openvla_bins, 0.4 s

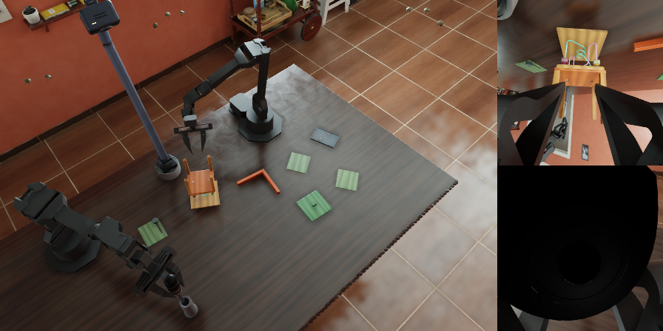R -206 354 1045, 55 70 45, -51 71 -48, 36. L -206 -58 1456, 13 98 12, 99 -14 6, 36. Camera 1317, -3 -57 -82

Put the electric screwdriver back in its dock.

130 131 132 127 131 127 121 128 128 128 128 128 128 140
